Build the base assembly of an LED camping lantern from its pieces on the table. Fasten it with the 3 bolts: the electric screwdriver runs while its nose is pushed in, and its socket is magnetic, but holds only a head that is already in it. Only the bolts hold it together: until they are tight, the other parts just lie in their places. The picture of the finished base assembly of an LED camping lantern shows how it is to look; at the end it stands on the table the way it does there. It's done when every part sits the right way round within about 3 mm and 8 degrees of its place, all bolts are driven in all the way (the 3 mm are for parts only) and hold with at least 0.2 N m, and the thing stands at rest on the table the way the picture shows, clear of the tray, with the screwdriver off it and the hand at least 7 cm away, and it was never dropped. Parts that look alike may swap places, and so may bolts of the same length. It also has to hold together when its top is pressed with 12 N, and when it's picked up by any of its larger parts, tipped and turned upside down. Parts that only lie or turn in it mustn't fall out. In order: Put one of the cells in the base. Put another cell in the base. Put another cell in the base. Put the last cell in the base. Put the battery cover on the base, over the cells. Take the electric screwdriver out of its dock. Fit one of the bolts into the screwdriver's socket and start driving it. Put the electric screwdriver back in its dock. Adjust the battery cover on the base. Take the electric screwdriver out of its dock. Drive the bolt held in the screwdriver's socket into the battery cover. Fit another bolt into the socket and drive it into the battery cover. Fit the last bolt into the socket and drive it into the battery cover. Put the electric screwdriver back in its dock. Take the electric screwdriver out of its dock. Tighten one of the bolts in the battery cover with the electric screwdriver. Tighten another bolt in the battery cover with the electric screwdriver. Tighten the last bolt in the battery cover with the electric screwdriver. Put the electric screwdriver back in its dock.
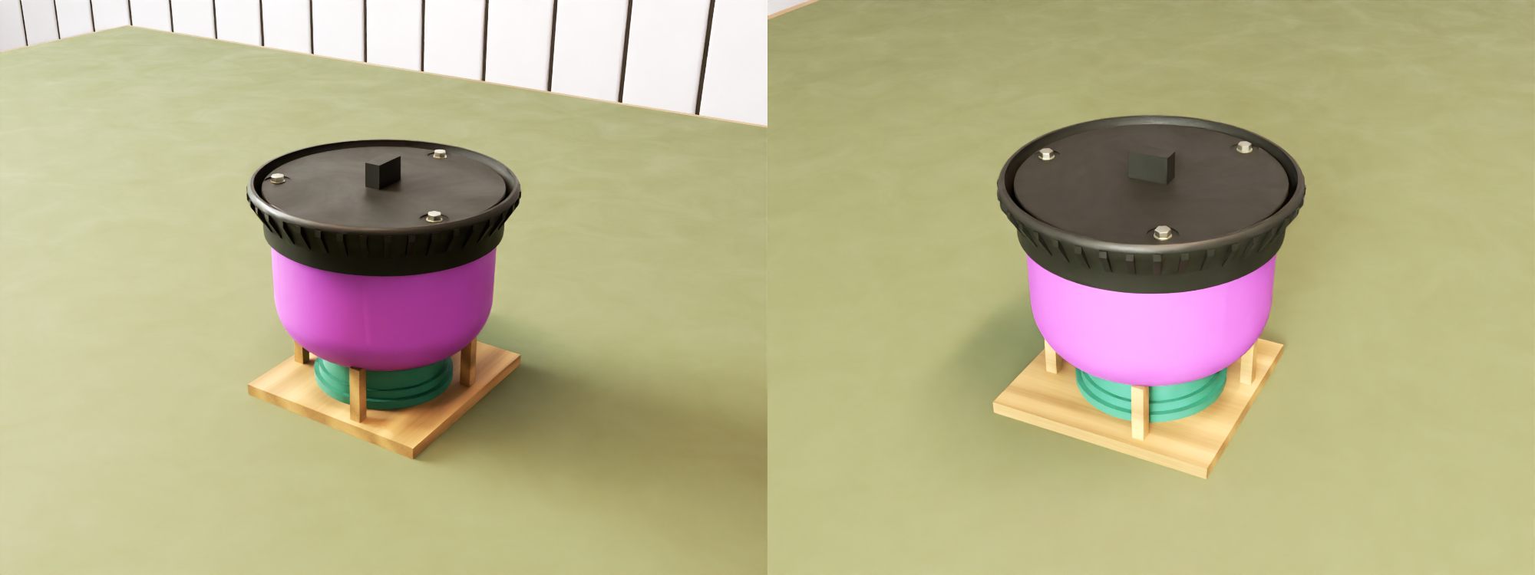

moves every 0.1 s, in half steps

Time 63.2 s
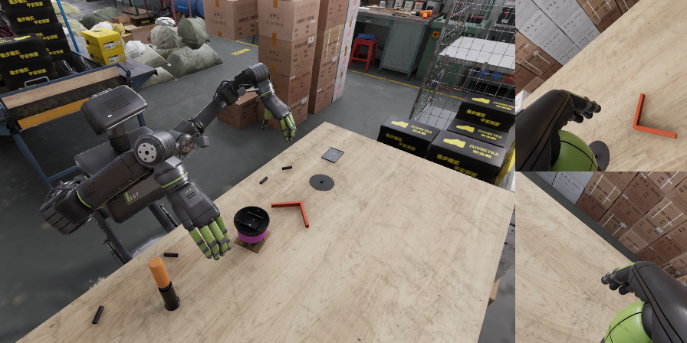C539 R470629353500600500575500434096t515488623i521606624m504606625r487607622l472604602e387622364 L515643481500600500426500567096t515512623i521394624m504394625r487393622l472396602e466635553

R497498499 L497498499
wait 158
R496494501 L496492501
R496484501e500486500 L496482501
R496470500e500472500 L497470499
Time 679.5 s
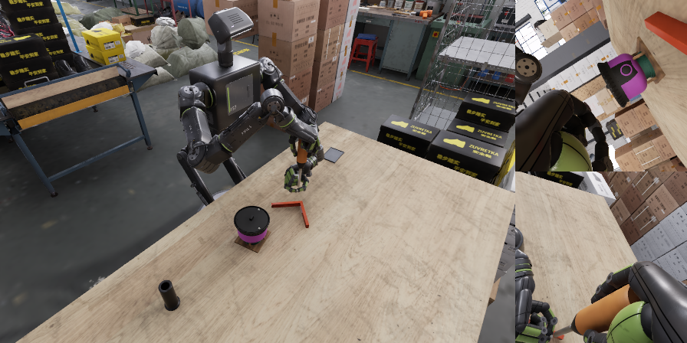C539 R536640445502600500600498502028t515524624i524567625m506567625r490543556l479541551e454640440 L535685444504514401600503505000t518461606i520448608m506455564r490458558l478458552e558675567

R493506505
R493506505
R495504504
R499506503
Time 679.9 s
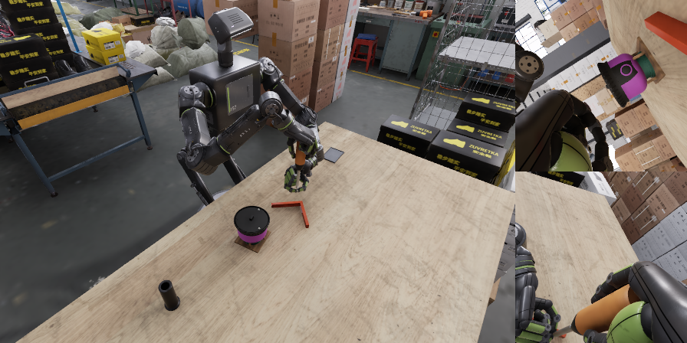C539 R535643446502600500600498502028t515524624i524567625m506567625r490543556l479541551e452642440 L535685444504514401600503505000t518461606i520448608m506455564r490458558l478458552e558675567

hold
hold
R500496504
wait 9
R501498502e497494497
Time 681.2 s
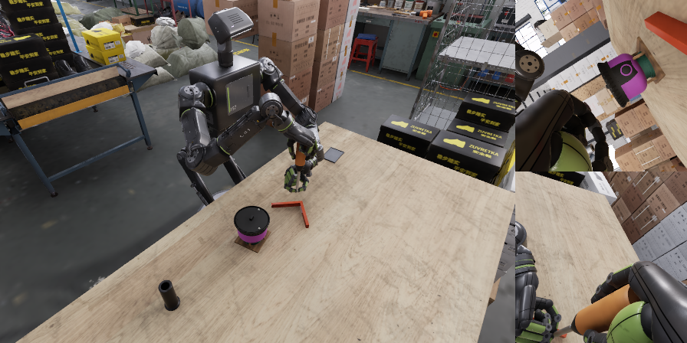C539 R535643446502600500600498502028t515524624i524567625m506567625r490543556l479541551e452642440 L535685444504514401600503505000t518461606i520448608m506455564r490458558l478458552e558675567

hold
R501498502
R501498504 Lt499496498
R501500504
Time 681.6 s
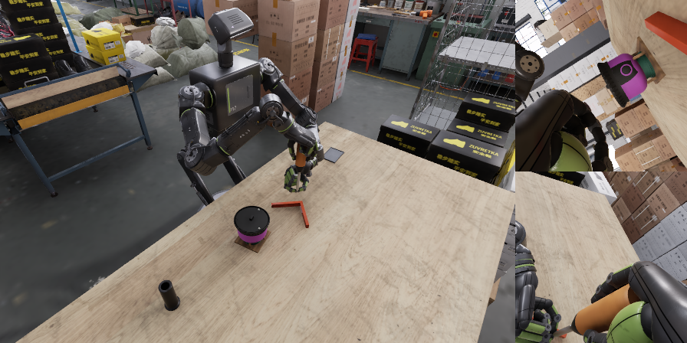C539 R536644445502600500600498502028t515524624i524567625m506567625r490543556l479541551e451642440 L535685444504514401600503505000t518461606i520448608m506455564r490458558l478458552e559675567

R501500504
R501500502
R499500503
hold
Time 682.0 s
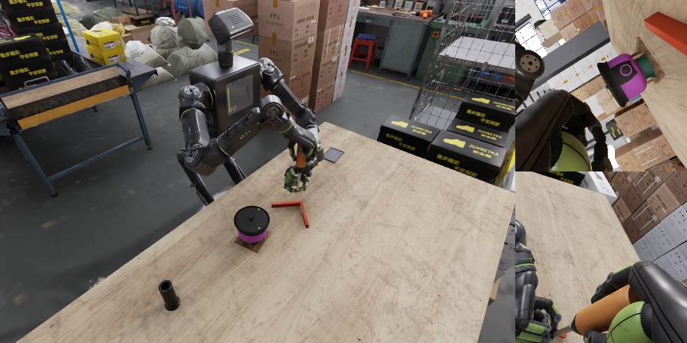C539 R536645445502600500600498502028t515524624i524567625m506567625r490543556l479541551e451642440 L535685444504515401600503505000t517461606i520448608m506455564r490458558l478458552e558675567

R500494504 Lt501497498
R500494504
hold
R499496503
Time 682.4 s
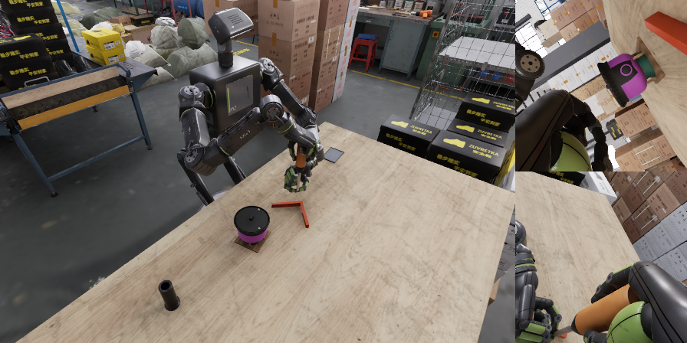C539 R536645445502600500600498502028t515524624i524567625m506567625r490543556l479541551e451642440 L535685444504514401600503505000t517461606i520448608m506455564r490458558l478458552e558675567

hold
hold
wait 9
R500496504500496500500
R500498504500490500500
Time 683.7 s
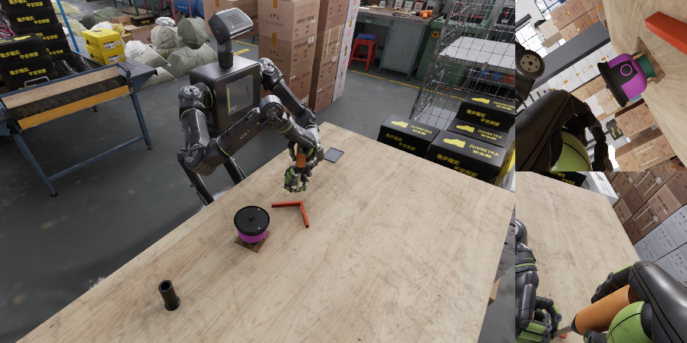C539 R536645445502600500600498504028t515524624i524567625m506567625r490543556l479541551e451642440 L535685444504514401600503505000t517461606i520448608m506455564r490458558l478458552e558675567

R500498504500484500500
R500496504500482500500
R500496504500484500500
R498496505498484501500
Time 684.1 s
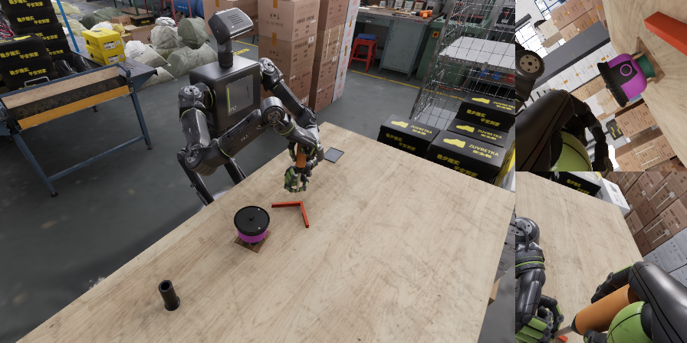C539 R536645446502600501599498516028t515524624i524567625m506567625r490543556l479541551e452642440 L535685444504514401600503505000t518461606i520448608m506455564r490458558l478458552e558675567

R497496503498484501500
R496496501500484500500
R498496501500482500500
R502496499500482500500
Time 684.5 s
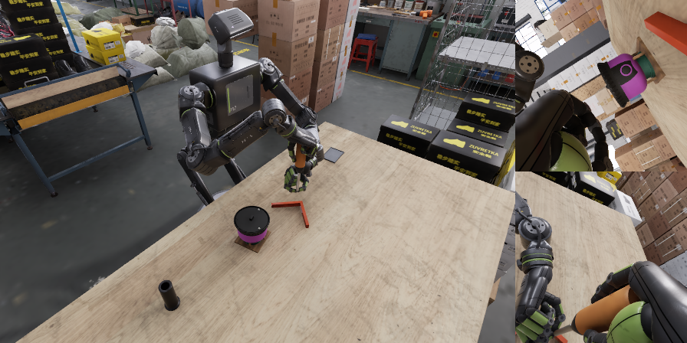C539 R535645445502600501596498529028t515524624i524567625m506567625r490543556l479541551e452642440 L535685444504514401600503505000t518461606i520448608m506455564r490458558l478458552e558675567

R503496501500484500500
R503496503500484500500
R504496505498484501500
R503494507498484501500
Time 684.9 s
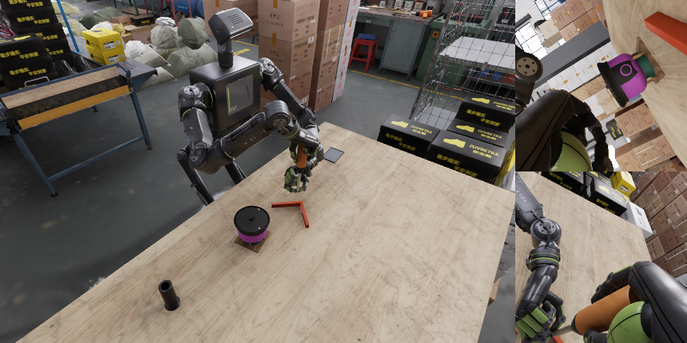C539 R536645445501600501592499540028t515524624i524567625m506567625r490543556l479541551e455641440 L535685444504514401600503505000t518461606i520448608m506455564r490458558l478458552e558675567

R501496508500484500500
R496496508500484500500
R494496507500484500500
R493496505500482500500
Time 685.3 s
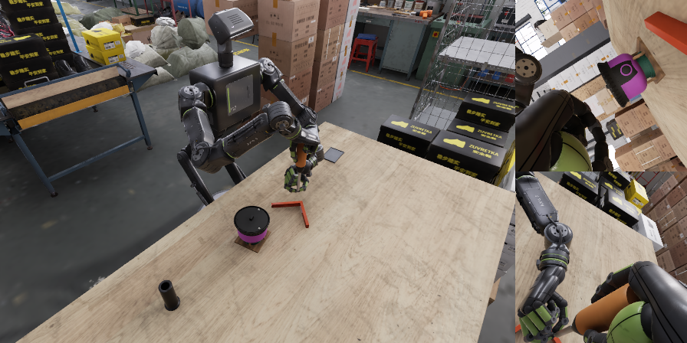C539 R536645446501600501587499550028t515524624i524567625m506567625r490543556l479541551e456641441 L535685444504514401600503505000t518461606i520448608m506455564r490458558l478458552e558675567

R494496502500482500500
R496496500498484501500
R499496498498494501500
R503496501500512500500
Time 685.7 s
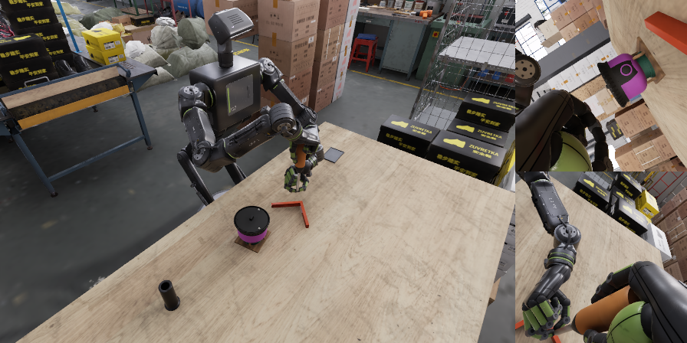C539 R535645445501600501582499557028t515524624i524567625m506567625r490543556l479541551e457640441 L535685444504514401600503505000t518461606i520448608m506455564r490458558l478458552e559675567

R503496503500524500500
R501496504500528500500
R500496504500528500500
R499496503500528500500
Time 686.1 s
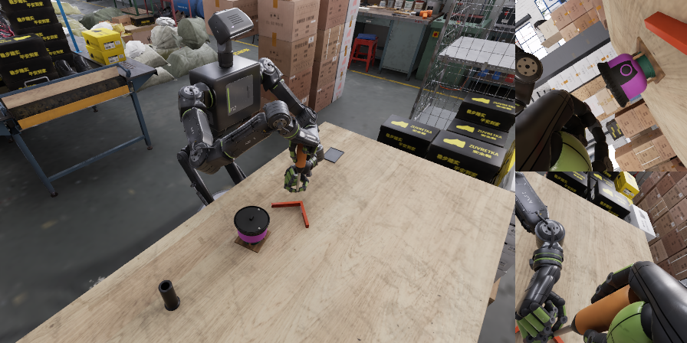C539 R536645446501600501591499542028t515524624i524567625m506567625r490543556l479541551e455641441 L535685444504514401600503505000t518461606i520448608m506455564r490458558l478458552e558675567

R499498503500528500500
R501496502500528500500
R499496503500528500500
R499496503500528500500
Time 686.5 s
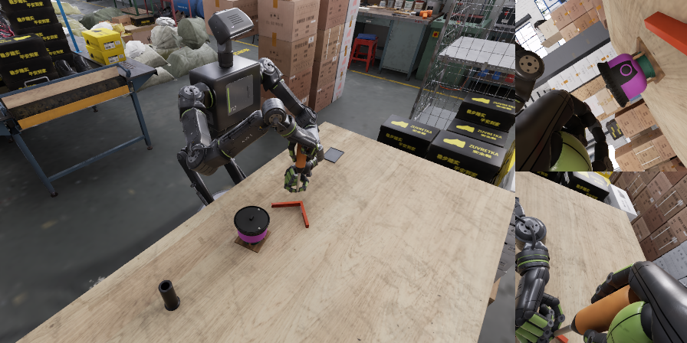C539 R536645445501600501598499522028t515524624i524567625m506567625r490543556l479541551e452642440 L535685444504514401600503505000t518461606i520448608m506455564r490458558l478458552e558675567

R499496503500526500500
R500496504500526500500
R500496504499528498500
R500496504497528499500
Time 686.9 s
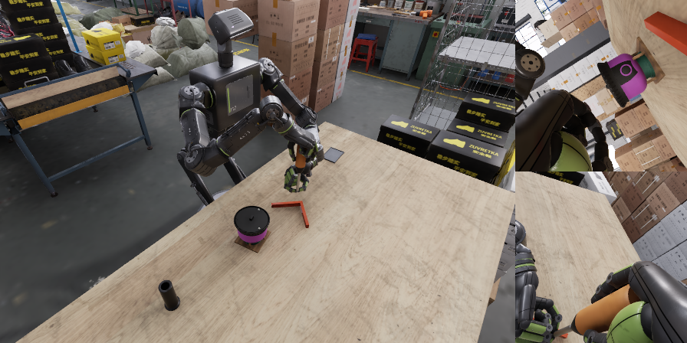C539 R536645445502600501600498498028t515524624i524567625m506567625r490543556l479541551e451643440 L535685444504514401600503505000t518461606i520448608m506455564r490458558l478458552e558675567

R499496503498528501500
R499496503500528500500
R499496503500528500500
R499496503500526500500
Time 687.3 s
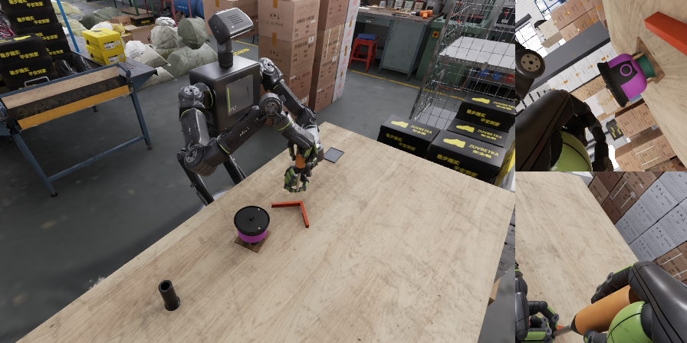C539 R535645445502600500598498480028t515524624i524567625m506567625r490543556l479541551e451643440 L535685444504514401600503505000t518461606i520448608m506455564r490458558l478458552e558675567

R500496504500526500500
R500496504500528500500
R500496504500528500500
R499496503500528500500
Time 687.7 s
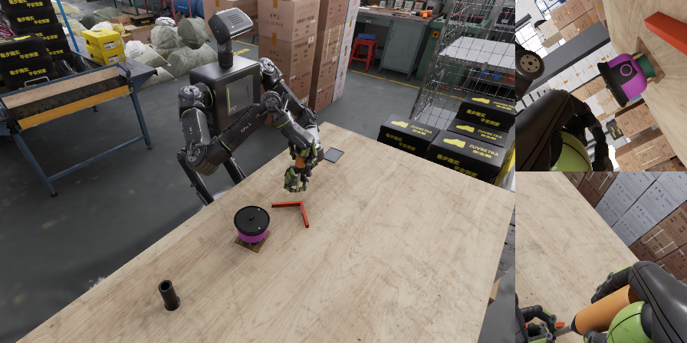C539 R535645445502600500591498458028t515524624i524567625m506567625r490543556l479541551e452642440 L535685444504514401600503505000t518461606i520448608m506455564r490458558l478458552e558675567

R499496503500526500500
R499496503500526500500
R500496504498522501500
hold
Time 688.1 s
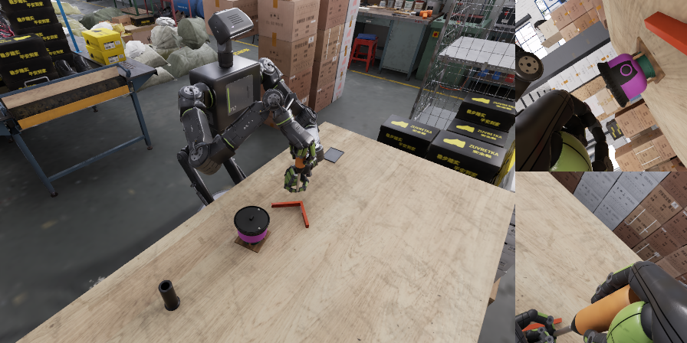C539 R535645445502600500582498443028t515524624i524567625m506567625r490543556l479541551e454641440 L535685444504514401600503505000t518461606i520448608m506455564r490458558l478458552e558675567

R500494504500502500500
hold
hold
R499496503e529540521
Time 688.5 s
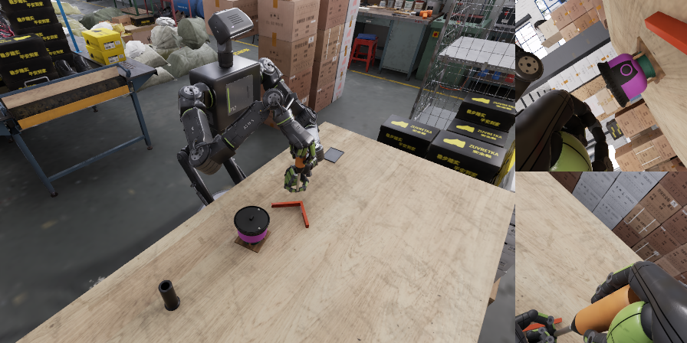C539 R535645445502600500582498443028t515524624i524567625m506567625r490543556l479541551e455641441 L535685444504514401600503505000t518461606i520448608m506455564r490458558l478458552e558675567

R499494503
R501494504e508506504
R501490502
R497490503e493484494
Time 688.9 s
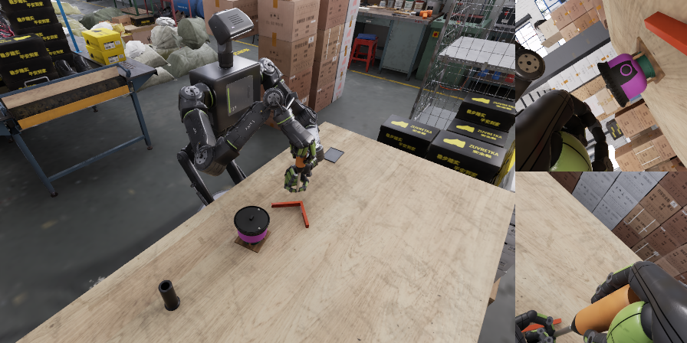C539 R536645445502600500582498443028t515524624i524567625m506567625r490543556l479541551e458645443 L535685444504514401600503505000t518461606i520448608m506455564r490458558l478458552e559676567

Re491482493
R499492503
R499492503e493486494
R500490504e491482493
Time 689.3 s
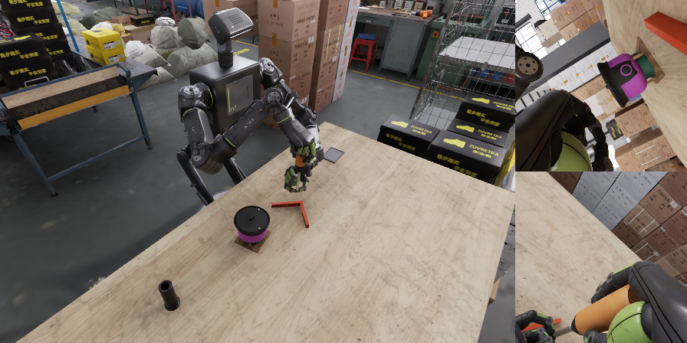C539 R535644445502600500582498443028t515524624i524567625m506567625r490543556l479541551e456642441 L535685444504514401600503505000t518461606i520448608m506455564r490458558l478458552e558675567

R499490503 Lt500497499
R499490503
R499490503
R500488504
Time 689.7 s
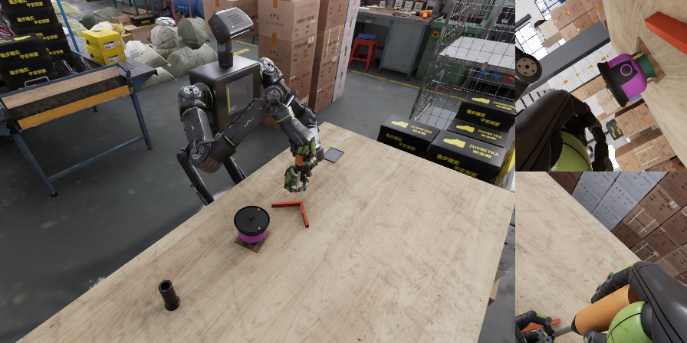C539 R535643445502600500582498443028t515524624i524567625m506567625r490543556l479541551e456640441 L535685444504514401600503505000t518461606i520448608m506455564r490458558l478458552e558675567

R500488504
hold
hold
R499496503
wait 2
R499494503500490500500
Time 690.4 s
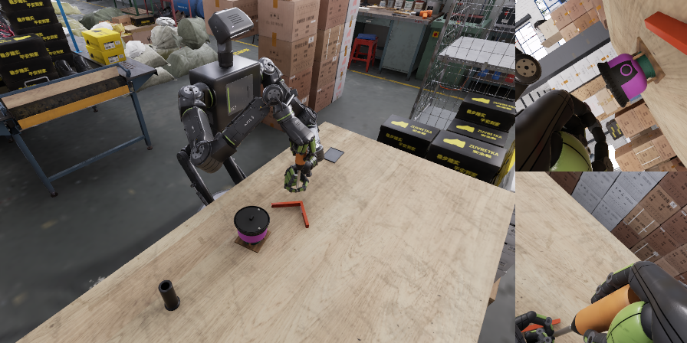C539 R535642445502600500582498443028t515524624i524567625m506567625r490543556l479541551e456640441 L535685444504514401600503505000t518461606i520448608m506455564r490458558l478458552e558675567

R499490503500478500500
R501488502500470500500
R503488501500466500500
R503488501500464500500
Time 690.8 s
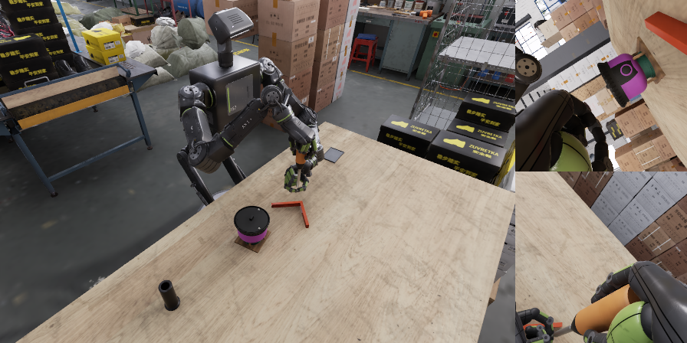C539 R535641445502600500591498458028t515524624i524567625m506567625r490543556l479541551e454640440 L535685444504514401600503505000t518461606i520448608m506455564r490458558l478458552e558675567

R503490501498464501500
R505490502498464501500
R505490502499464498500
R503490503500466500500
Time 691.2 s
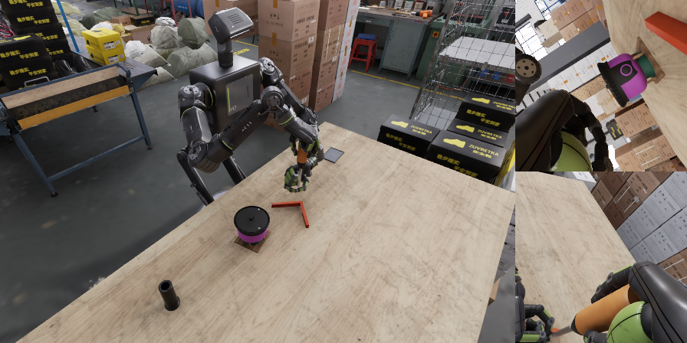C539 R537639445502600500599498487028t515524624i524567625m506567625r490543556l479541551e454639440 L535685444504514401600503505000t518461606i520448608m506455564r490458558l478458552e558675567

R503492503500470500500
R503492503500482500500
R501494504500494500500
hold
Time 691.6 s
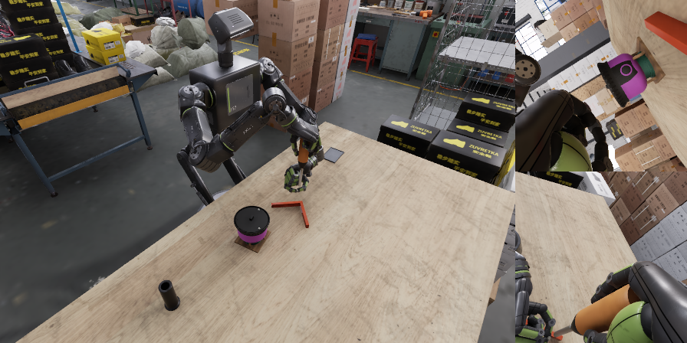C539 R537639445501600501600499502028t515524624i524567625m506567625r490543556l479541551e455639440 L535685444504514401600503505000t518461606i520448608m506455564r490458558l478458552e558675567

hold
hold
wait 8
R495498504
R493502505
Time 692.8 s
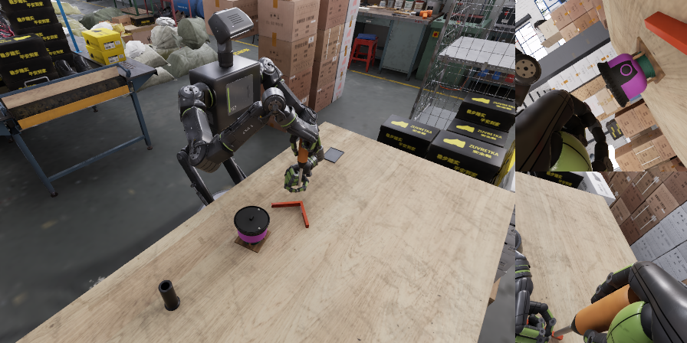C539 R537639445501600501600499501028t515524624i524567625m506567625r490543556l479541551e455639440 L535685444504514401600503505000t518461606i520448608m506455564r490458558l478458552e558675567

R494504507
R494504507
R494504507
R496506506
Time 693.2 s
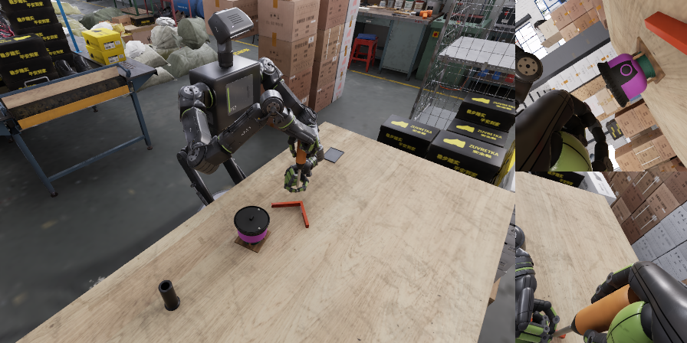C539 R536641446501600501600499501028t515524624i524567625m506567625r490543556l479541551e453641440 L535685444504514401600503505000t518461606i520448608m506455564r490458558l478458552e558675567

R498506505
R499506503
R501504502
hold
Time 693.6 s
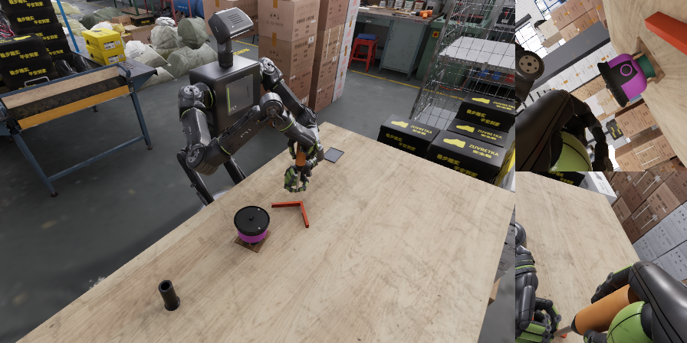C539 R535643446501600501600499501028t515524624i524567625m506567625r490543556l479541551e452642440 L535685444504514401600503505000t518461606i520448608m506455564r490458558l478458552e558675567

hold
Rt503522493
Li500504497
hold
Rt502521494 Li501504497
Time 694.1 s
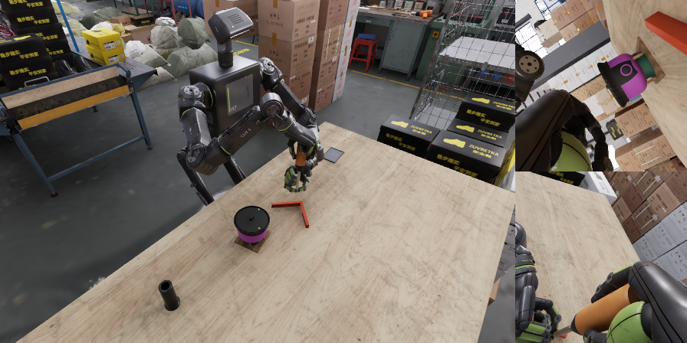C539 R536643446501600501600499501028t515524624i524567625m506567625r490543556l479541551e452642440 L535685444504514401600503505000t518461606i519448608m506455564r490458558l478458552e558675567

hold
hold
hold
hold
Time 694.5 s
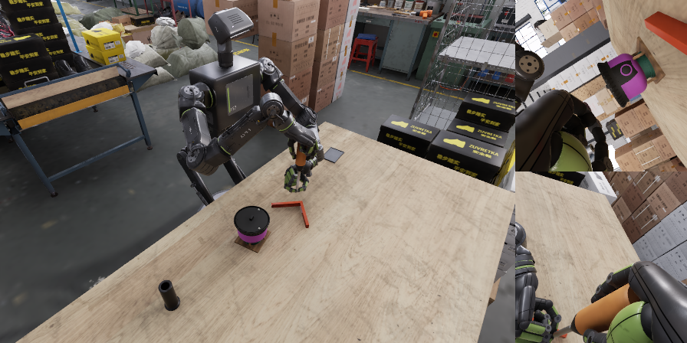C539 R536643446501600501600499501028t515524624i524567625m506567625r490543556l479541551e452642440 L535685444504514401600503505000t518461606i520448608m506455564r490458558l478458552e558675567

hold
R499498503
hold
R501500502t501521494
R501500504
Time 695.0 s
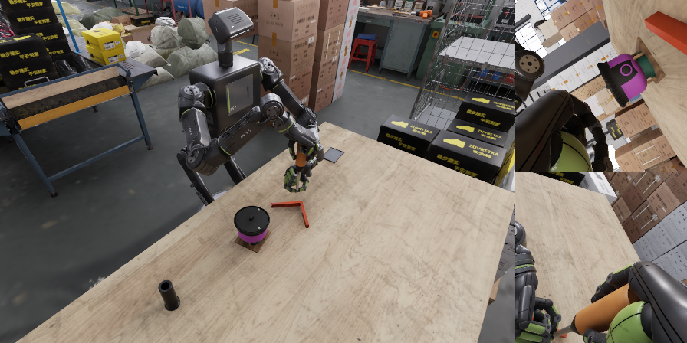C539 R536644445501600501600499501028t515524624i524567625m506567625r490543556l479541551e452642440 L535685444504514401600503505000t518461606i520448608m506455564r490458558l478458552e558675567

R501500504
R501498502
R501500502
R501500502
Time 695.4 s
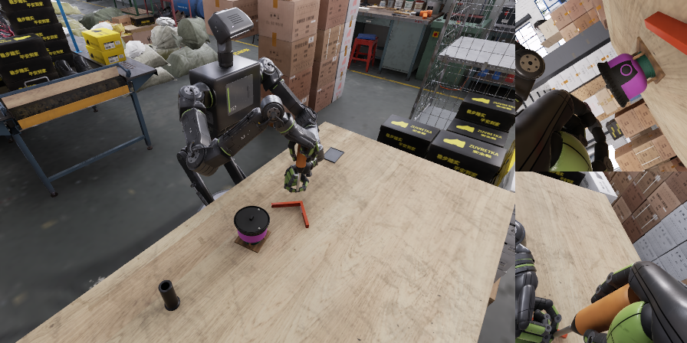C539 R536645445501600501600499501028t515524624i524567625m506567625r490543556l479541551e452643440 L535685444504514401600503505000t518461606i520448608m506455564r490458558l478458552e558675567

R499498503
R500494504
R500494504
hold
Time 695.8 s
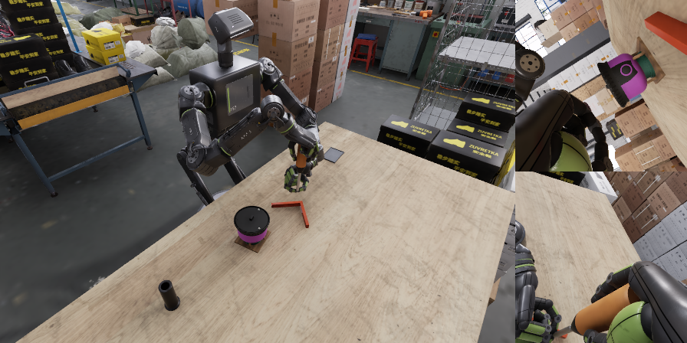C539 R536645445501600501600499501028t515524624i524567625m506567625r490543556l479541551e452643440 L535685444504514401600503505000t518461606i520448608m506455564r490458558l478458552e558675567

hold
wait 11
R500496504500494500500
R500496504500486500500
R500496504500484500500
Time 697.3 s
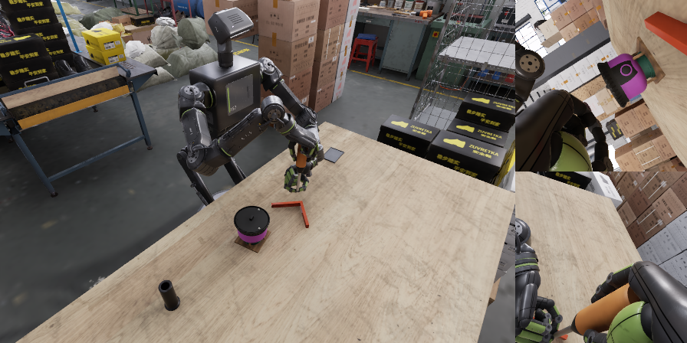C539 R536645445501600501600499508028t515524624i524567625m506567625r490543556l479541551e452643440 L535685444504514401600503505000t518461606i520448608m506455564r490458558l478458552e558675567

R500496504500484500500
R498496505500482500500
R497496503500482500500
R496496501498484501500
